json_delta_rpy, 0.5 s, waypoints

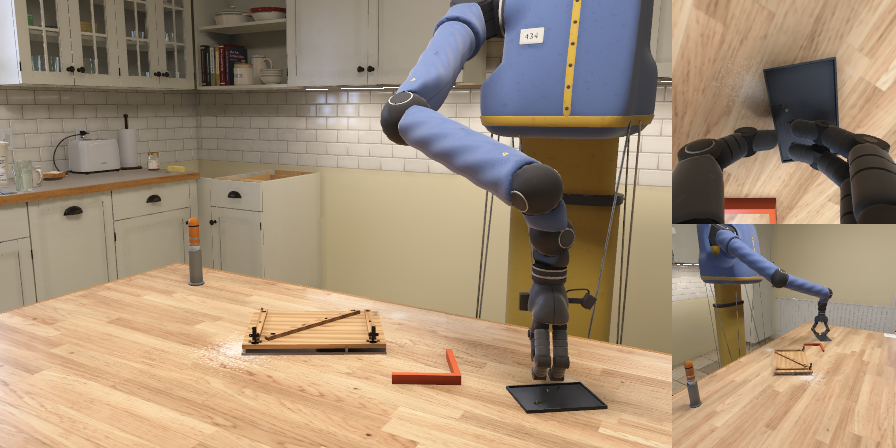R 738 156 36, 0 0 -100, 90 43 0, 12, tips 0 -18 159, 15 17 160, -15 16 160. Base. Camera 1840 395 523, -83 -52 -19, -53 85 0

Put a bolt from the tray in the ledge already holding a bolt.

{"arm": {"position": {"x": -2.5, "y": 4.8, "z": -0.9}, "rotation": {"roll": 0.1, "pitch": 0.2, "yaw": -4.3}, "thumb": {"thumb_x": 0.0, "thumb_y": 0.1, "thumb_z": 0.0}, "index": {"index_x": 0.0, "index_y": 0.1, "index_z": -0.1}, "middle": {"middle_x": 0.0, "middle_y": -0.4, "middle_z": 0.3}}, "base": {"forward": 0.0, "left": 0.2, "turn_left": 0.0}}
